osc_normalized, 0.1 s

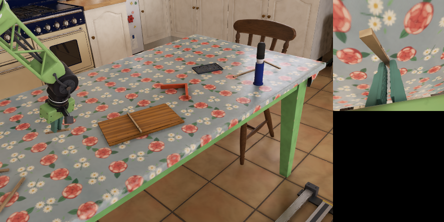R 950 142 60, 6 39 -92, -97 25 5, 8. Base. Camera 230 -563 633, 81 30 -50, 31 -95 -7

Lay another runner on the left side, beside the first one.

[-0.004, -0.042, 0.009, -0.081, 0.009, 0.074, 1.00, 0.000, 0.000, 0.000]
